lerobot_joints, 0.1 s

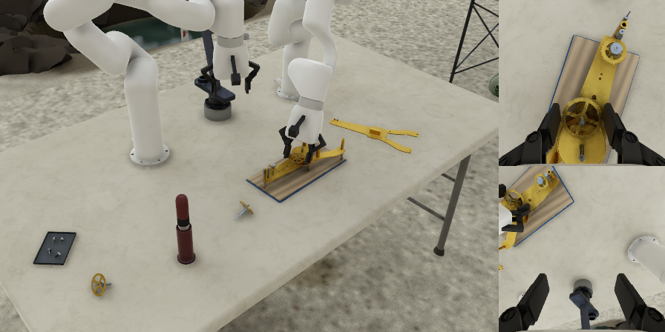R joints 54 -43 -7 147 -5 75 80, 249 -140 259, 0 1 -100, -50 -86 0, 89. L joints 6 18 36 136 16 7 -46, 438 -31 75, 15 -40 -90, -94 -35 0, 61. Camera 1324 -1012 1020, -60 53 -60, 65 76 2
{"right_j1.pos": 53.9, "right_j2.pos": -42.7, "right_j3.pos": -7.0, "right_j4.pos": 147.4, "right_j5.pos": -4.7, "right_j6.pos": 75.2, "right_j7.pos": 80.2, "right_grip.pos": 100, "left_j1.pos": 6.5, "left_j2.pos": 18.5, "left_j3.pos": 35.9, "left_j4.pos": 135.8, "left_j5.pos": 16.1, "left_j6.pos": 7.3, "left_j7.pos": -46.1, "left_grip.pos": 69}

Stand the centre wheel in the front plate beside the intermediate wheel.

{"right_j1.pos": 53.9, "right_j2.pos": -42.7, "right_j3.pos": -6.9, "right_j4.pos": 147.4, "right_j5.pos": -4.7, "right_j6.pos": 75.2, "right_j7.pos": 80.2, "right_grip.pos": 100, "left_j1.pos": 6.2, "left_j2.pos": 18.0, "left_j3.pos": 36.2, "left_j4.pos": 135.8, "left_j5.pos": 16.3, "left_j6.pos": 7.8, "left_j7.pos": -46.1, "left_grip.pos": 69}
